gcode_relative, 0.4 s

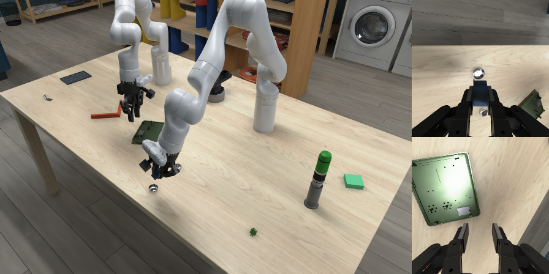R 495 -8 143, 11 7 -99, 93 35 13, 38. L 632 284 116, 6 -38 -92, -2 -92 38, 20. Camera 1102 898 831, -60 -52 -61, -66 75 0

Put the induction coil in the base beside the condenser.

T1 G91 G1 X34.1 Y15.2 Z61.5 A5.4 B-6.8 C-13.3 S46.5
T2 G91 G1 X-7.7 Y-82.2 Z35.3 A-19.9 B-6.8 C-7.7 S0.0
